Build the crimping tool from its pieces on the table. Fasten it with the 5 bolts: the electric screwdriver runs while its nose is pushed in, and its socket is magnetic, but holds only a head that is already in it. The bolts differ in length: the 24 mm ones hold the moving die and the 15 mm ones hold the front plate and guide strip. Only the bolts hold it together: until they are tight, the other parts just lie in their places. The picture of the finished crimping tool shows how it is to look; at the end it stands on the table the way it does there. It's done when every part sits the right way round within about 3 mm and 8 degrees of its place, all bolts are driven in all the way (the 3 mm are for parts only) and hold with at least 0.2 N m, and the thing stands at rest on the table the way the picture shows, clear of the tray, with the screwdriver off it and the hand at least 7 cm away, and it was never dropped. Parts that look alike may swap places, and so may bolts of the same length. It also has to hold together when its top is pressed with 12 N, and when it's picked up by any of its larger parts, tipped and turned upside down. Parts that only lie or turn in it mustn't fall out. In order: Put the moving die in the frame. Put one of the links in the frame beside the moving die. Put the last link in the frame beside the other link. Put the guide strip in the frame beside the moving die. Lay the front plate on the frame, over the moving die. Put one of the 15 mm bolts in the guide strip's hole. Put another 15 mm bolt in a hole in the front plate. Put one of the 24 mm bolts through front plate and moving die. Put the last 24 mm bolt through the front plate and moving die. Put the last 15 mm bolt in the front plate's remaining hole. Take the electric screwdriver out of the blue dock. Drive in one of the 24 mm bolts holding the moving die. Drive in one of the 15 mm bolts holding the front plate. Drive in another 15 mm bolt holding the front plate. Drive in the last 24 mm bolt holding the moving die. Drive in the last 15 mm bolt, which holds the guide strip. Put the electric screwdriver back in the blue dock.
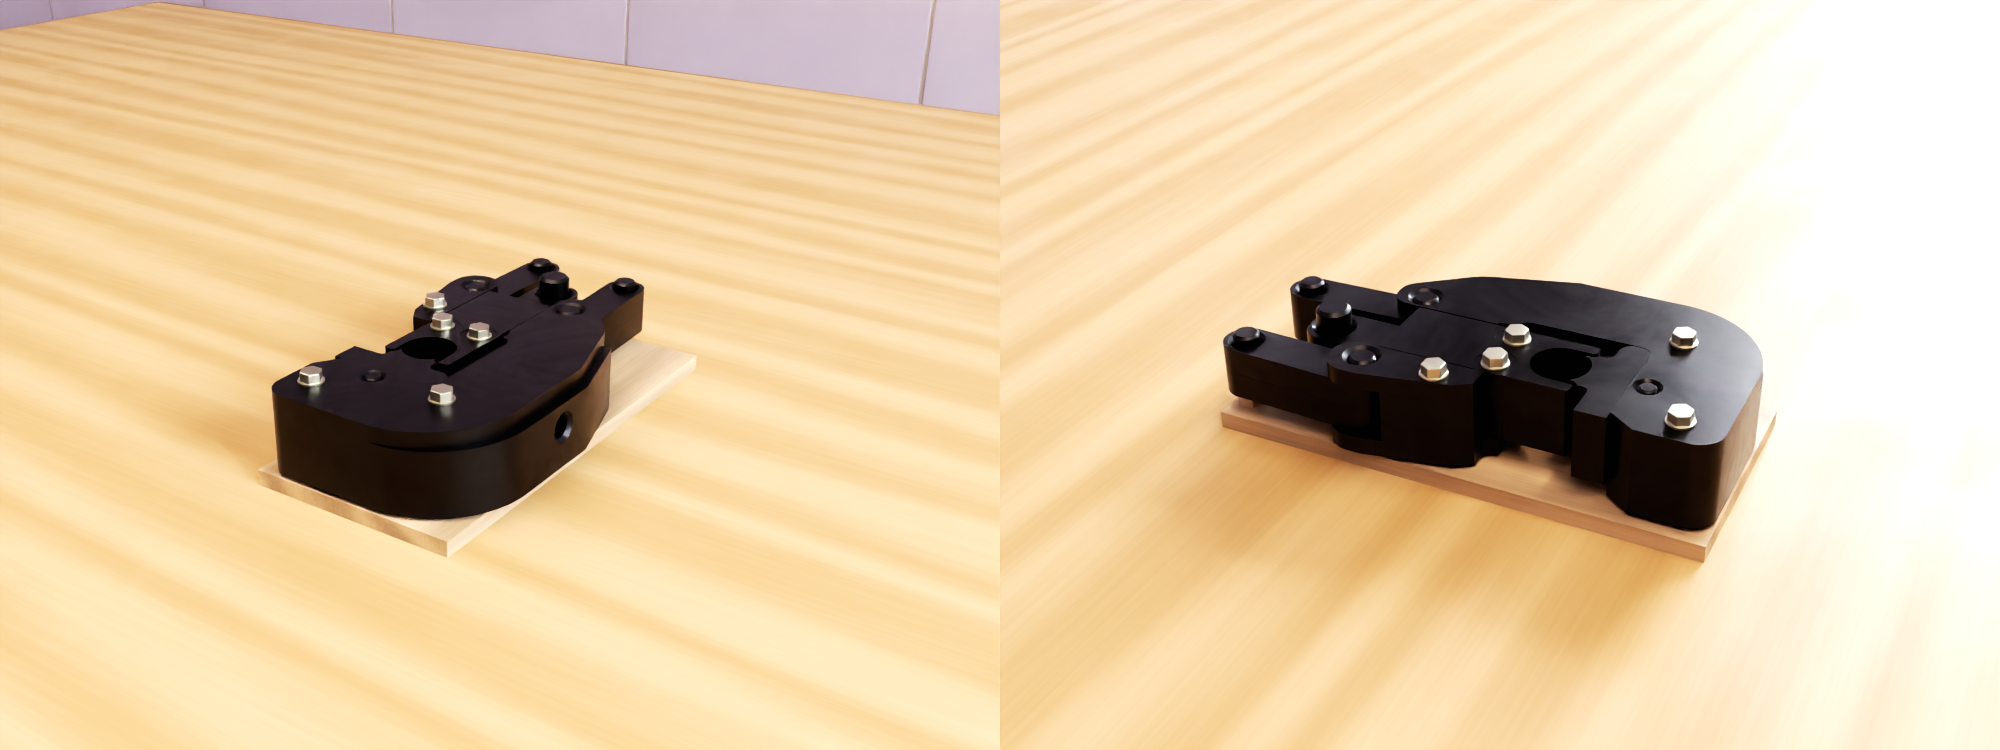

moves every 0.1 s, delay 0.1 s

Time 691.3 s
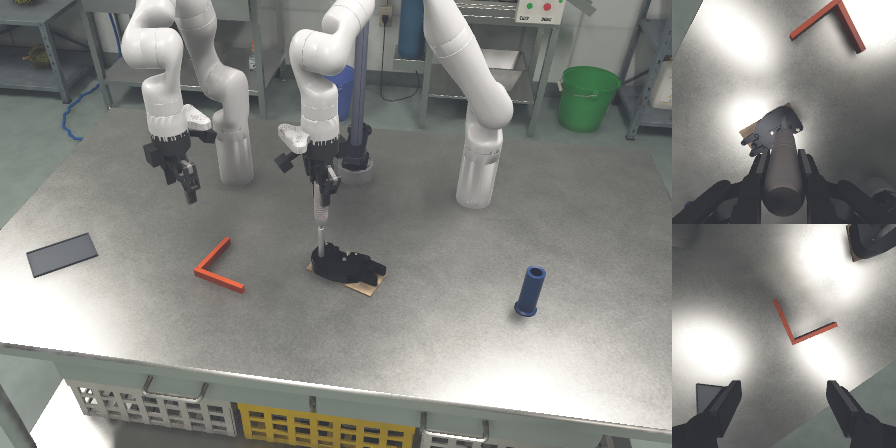C540 R420693504498600499566500425085e415573572 L497693504499600502450498587030e534589568

hold
L501506502e494504503
hold
hold
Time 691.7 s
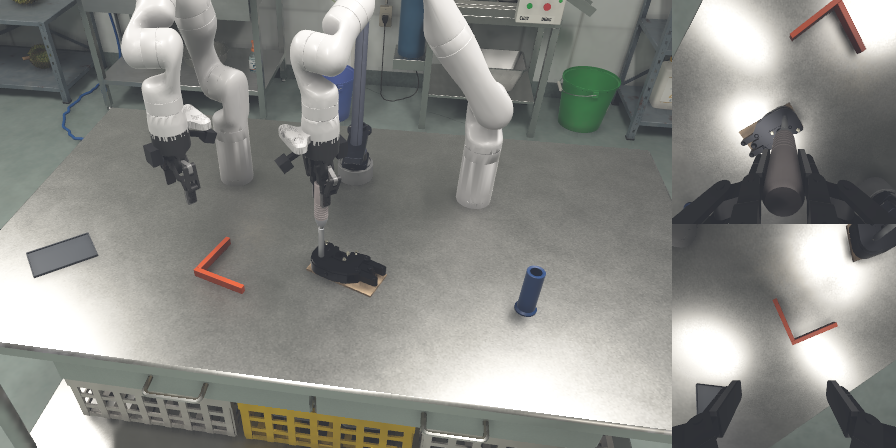C540 R420693504498600499566500425085e415573572 L497693504499600501450498587030e534590569

L501506501
hold
L501506502
L501506502
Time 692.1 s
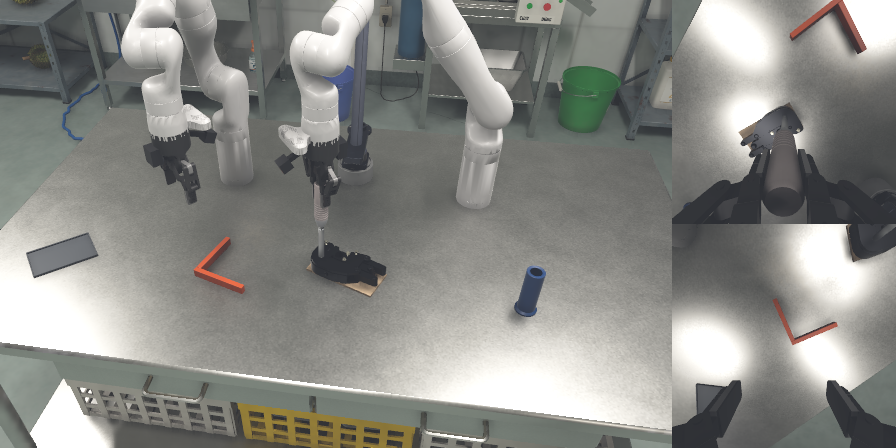C540 R420693504498600499566500425085e415573572 L497693504499600502450498587030e533590569

L501507502
hold
hold
hold
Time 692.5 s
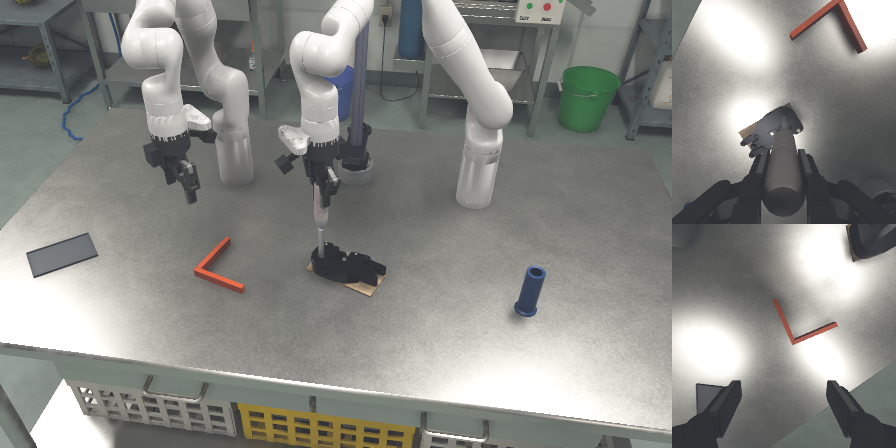C540 R420693504498600499566500425085e415573572 L496694504499600501450498587030e533590569

hold
L501506502
L501507502
hold
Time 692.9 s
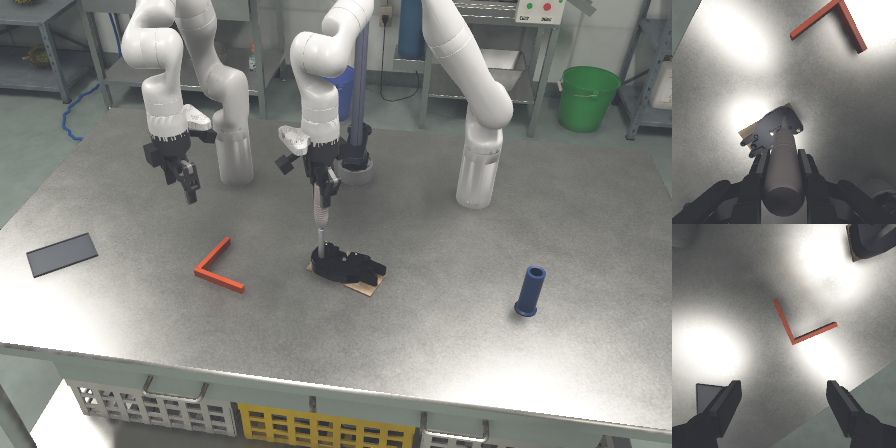C540 R420693504498600499566500425085e415573572 L497694504499600501450498587030e533590569

hold
hold
hold
hold
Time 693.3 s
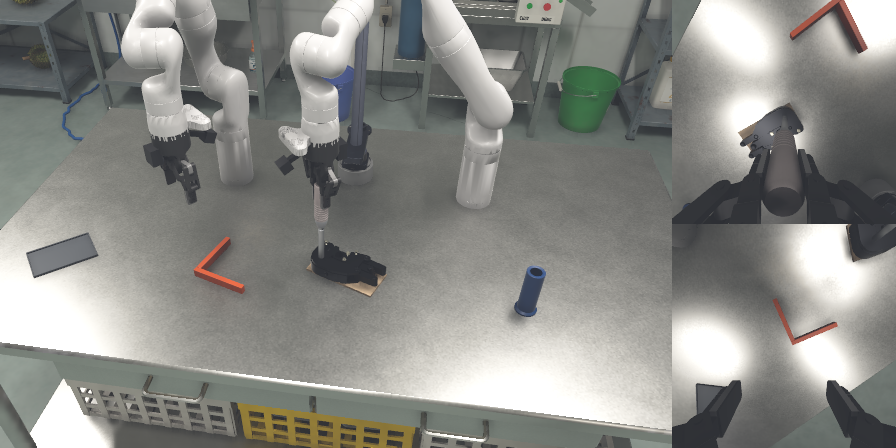C540 R420693504498600499566500425085e415573572 L497694504499600501450498587030e533590569

hold
hold
L502505501
hold
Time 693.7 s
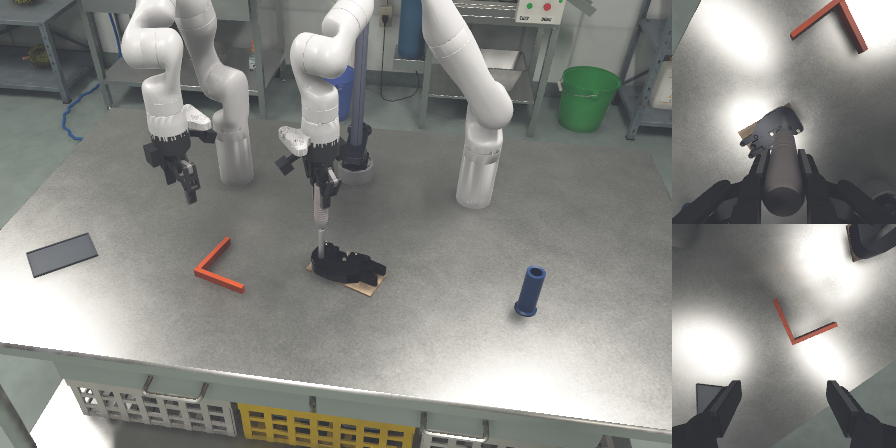C540 R420693504498600499566500425085e415573572 L496694504499600501450498587030e533590569

hold
L501505501
L501503501
L500501500
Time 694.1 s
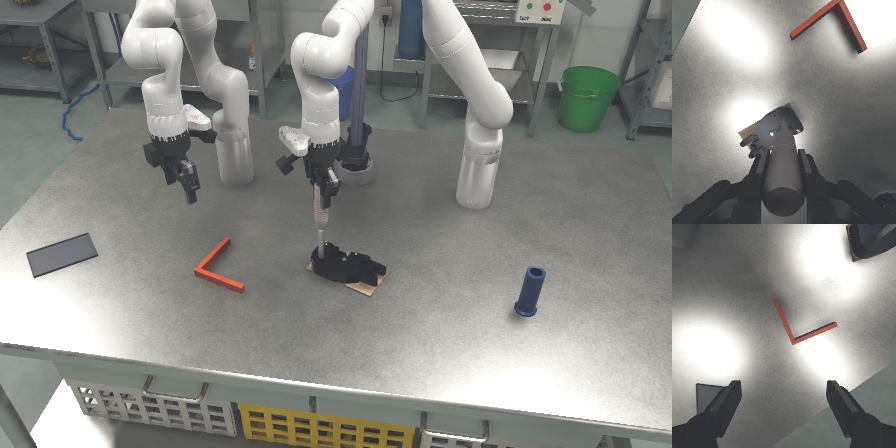C540 R420693504498600499566500425085e415573572 L497694504499600502450498587030e533590569

L500498500
L500494500
L500488501
L500481503
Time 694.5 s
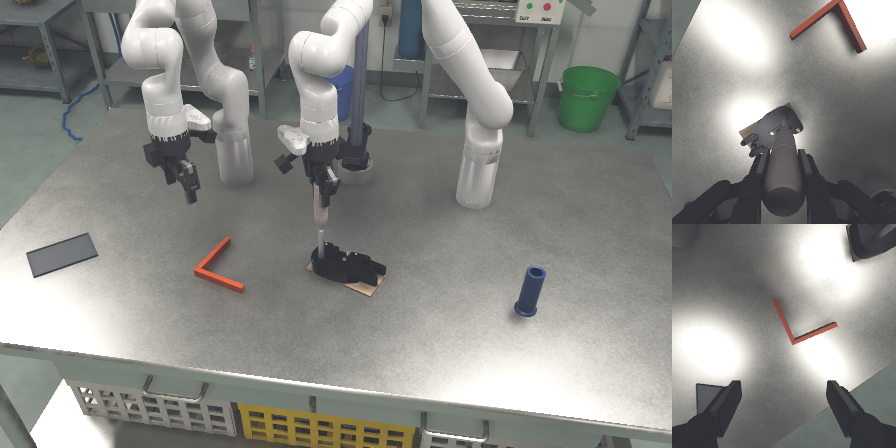C540 R420693504498600499566500425085e415573572 L496693504499600501450498587030e534589569

L502479509
L504482516
L504484520
L505488521
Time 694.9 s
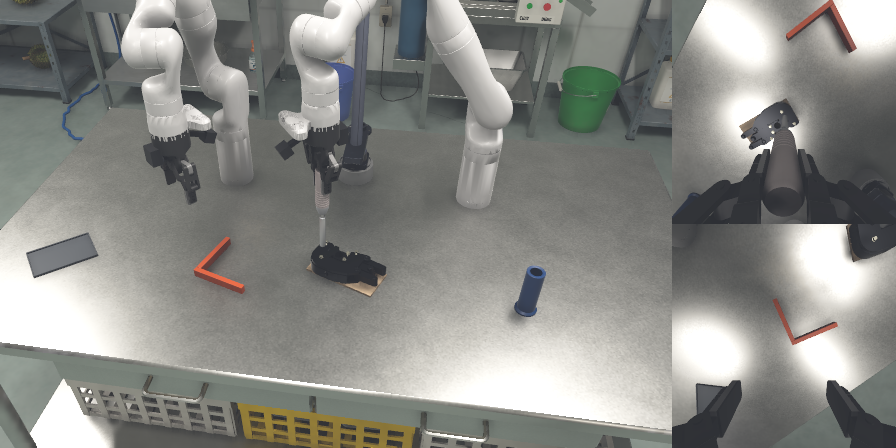C540 R420693504498600499566500425085e415573572 L497685509499600502450498587030e540585573

L504492517e510494513
L502495511
hold
L501499502
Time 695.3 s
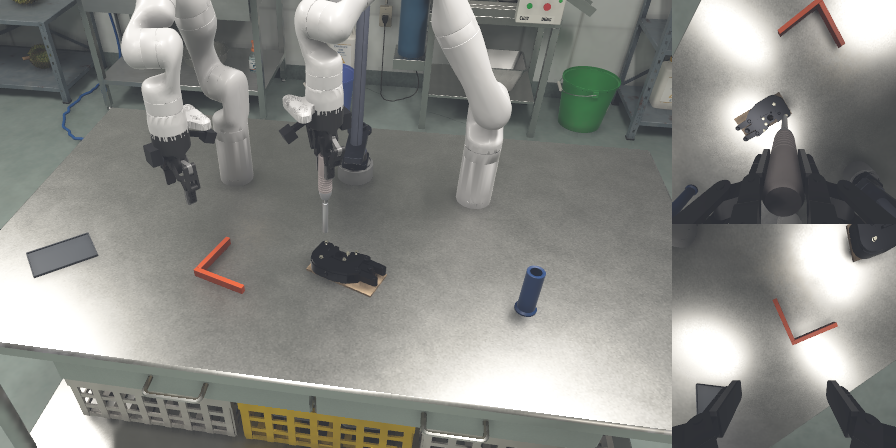C540 R420693504498600499566500425085e415573572 L499682515500600502450498587030e543584577

hold
L500499500
hold
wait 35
L500502500
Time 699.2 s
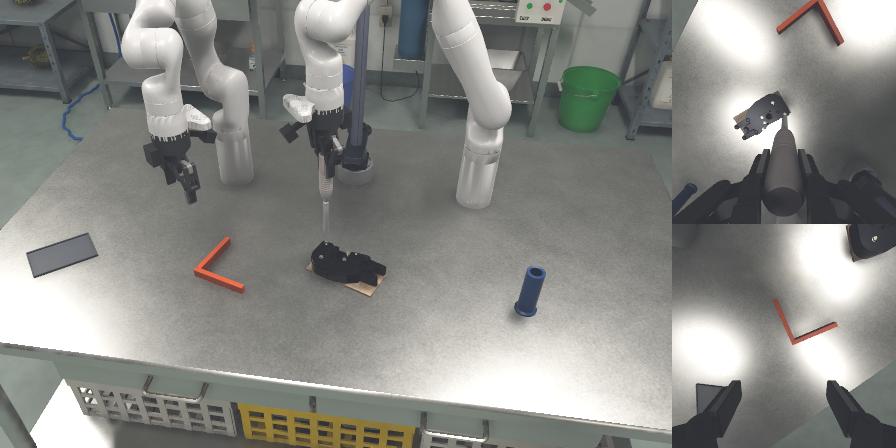C540 R420693504498600499566500425085e415573572 L499682515500600502450498587030e543584577

L500505501
L500510501
L499514500
L500515500
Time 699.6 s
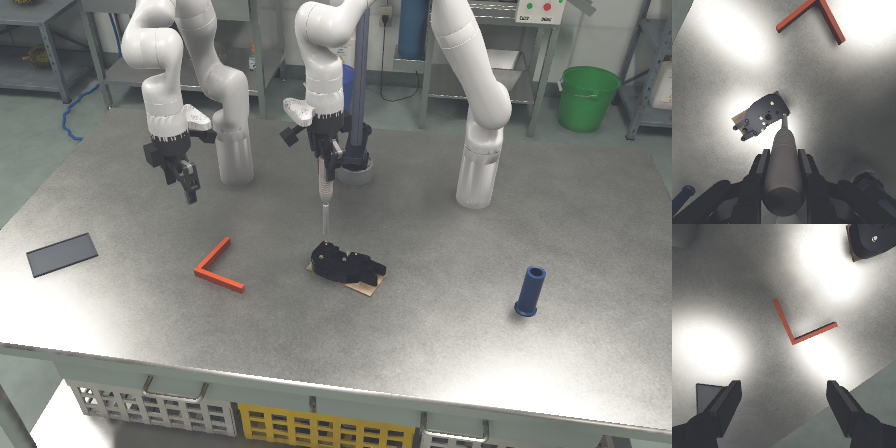C540 R420693504498600499566500425085e415573572 L499686515500600502450498587030e541584576

L500513500
L500508500
L501506500
L500504499
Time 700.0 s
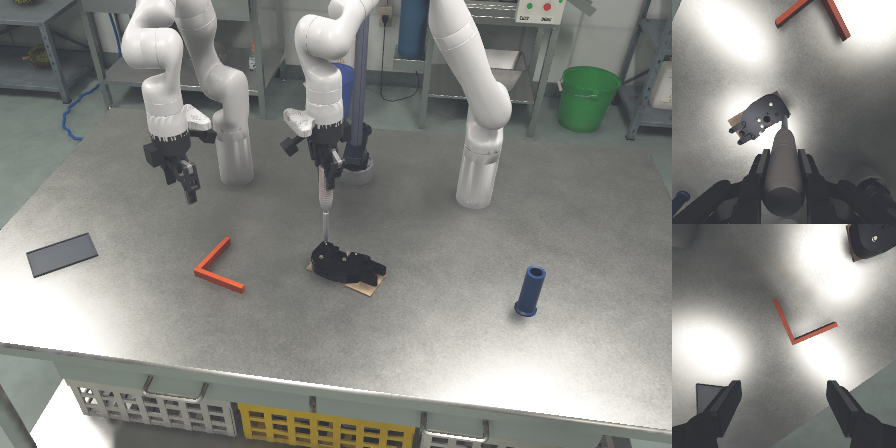C540 R420693504498600499566500425085e415573572 L499690515500600502450498587030e540585576

L500503500
L501504501
L502506502
L503507502
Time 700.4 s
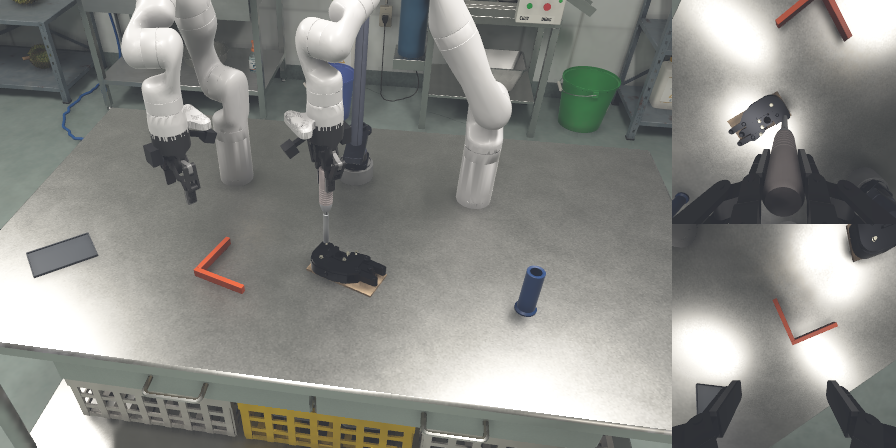C540 R420693504498600499566500425085e415573572 L499691515500600502450498587030e540585576

L503508502
L502508502
hold
hold
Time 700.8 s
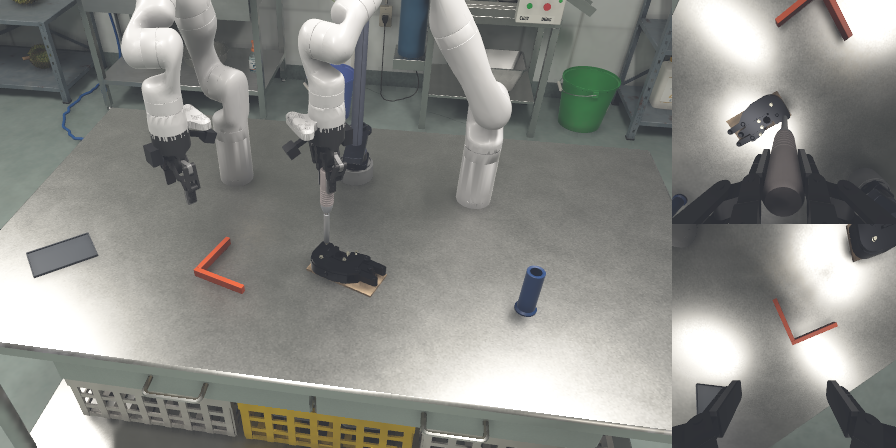C540 R420693504498600499566500425085e415573572 L499692515499600502450498587030e541585576

L502507502
hold
L502507501
hold
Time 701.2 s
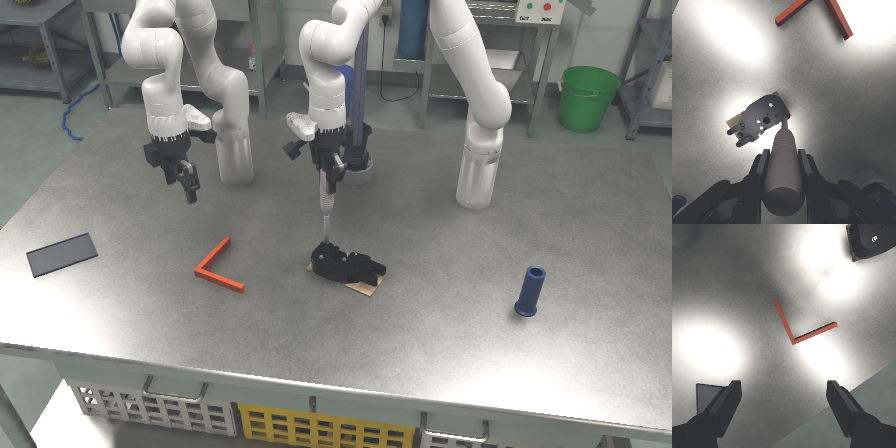C540 R420693504498600499566500425085e415573572 L499693516499600502450498587030e541585576

hold
hold
L501506502
hold
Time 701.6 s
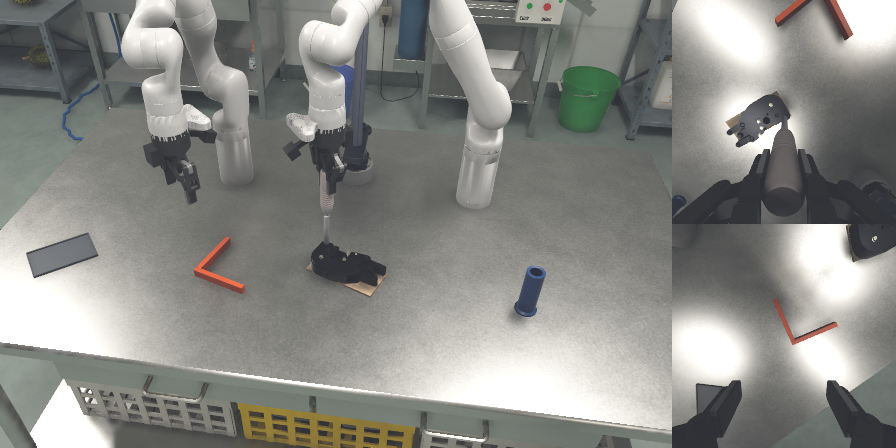C540 R420693504498600499566500425085e415573572 L499693516499600502450498587030e541585576

hold
L502506502
hold
hold
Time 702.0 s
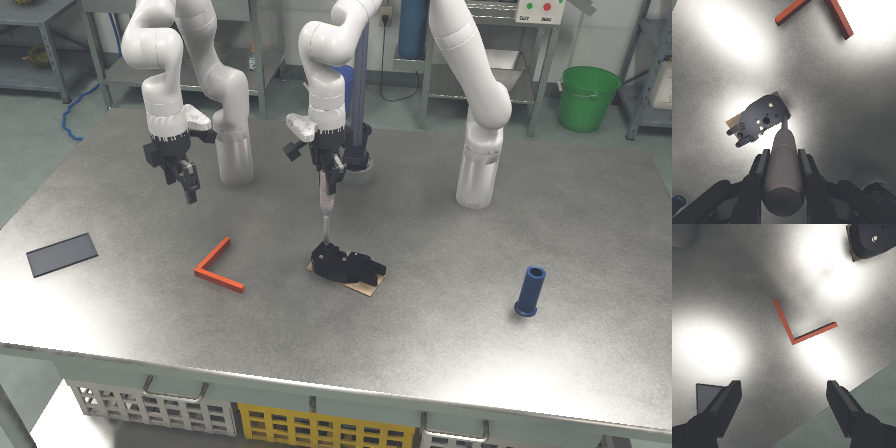C540 R420693504498600499566500425085e415573572 L499693516499600501450498587030e541585576

L502506502
hold
hold
L502506502
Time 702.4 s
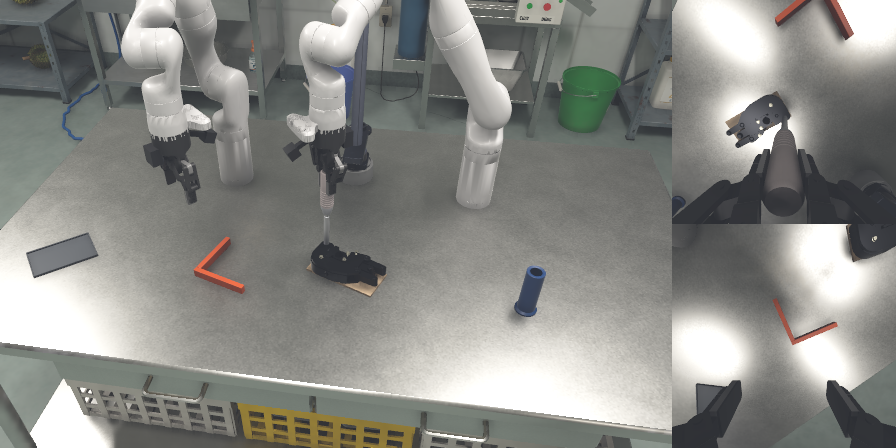C540 R420693504498600499566500425085e415573572 L499693516499600501450498587030e541585576

L502507502
hold
hold
L502507502
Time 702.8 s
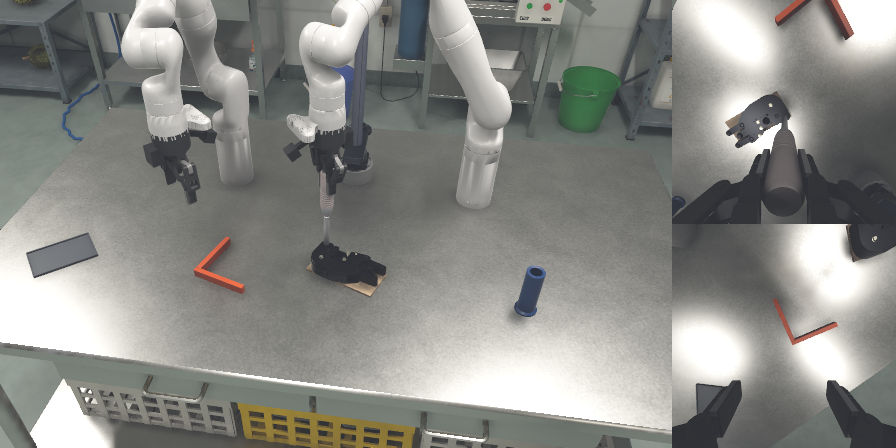C540 R420693504498600499566500425085e415573572 L499694516499600501450498587030e540585576

hold
hold
hold
hold
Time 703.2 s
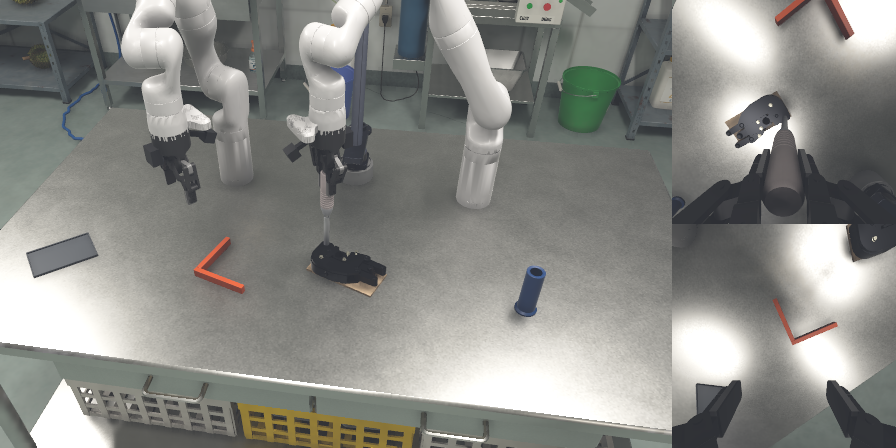C540 R420693504498600499566500425085e415573572 L499694516499600501450498587030e540585576

hold
hold
hold
hold
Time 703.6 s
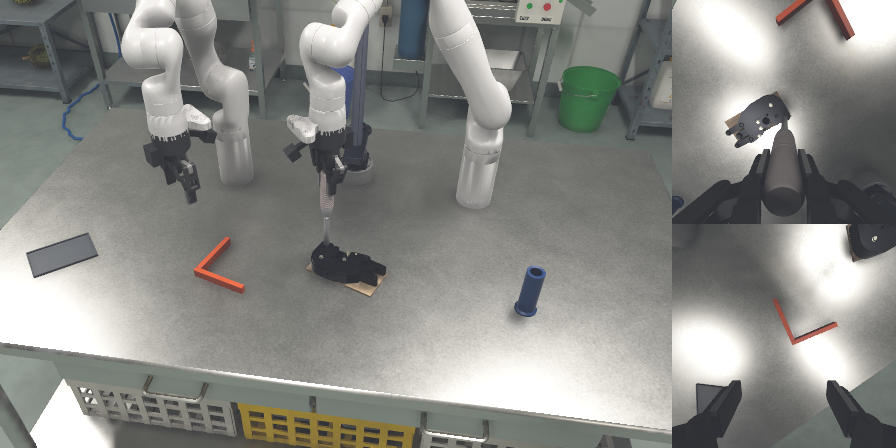C540 R420693504498600499566500425085e415573572 L499694516499600501450498587030e540585576

hold
hold
hold
hold
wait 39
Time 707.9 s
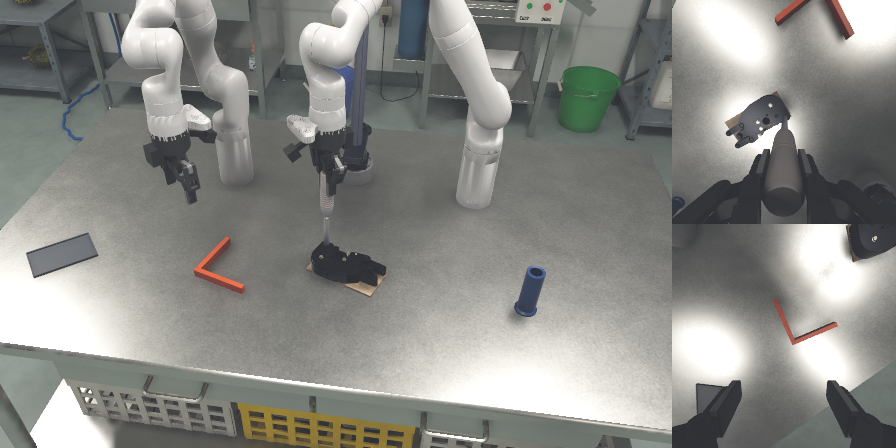C540 R420693504498600499566500425085e415573572 L499694516499600501450498587030e540585576

hold
L502505501
L501503501e493504502
L500501500
L499499500
